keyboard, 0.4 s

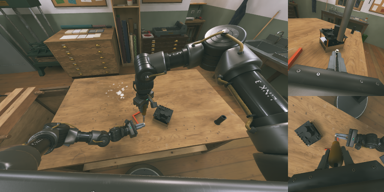R -2 481 327, -1 100 1, -69 0 -72, 34. L -7 694 321, 87 26 43, 44 0 -90, 4. Base. Camera 803, 0 75 66, 100 0 0

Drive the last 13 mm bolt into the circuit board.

R> f9 s1 x34 L> x4
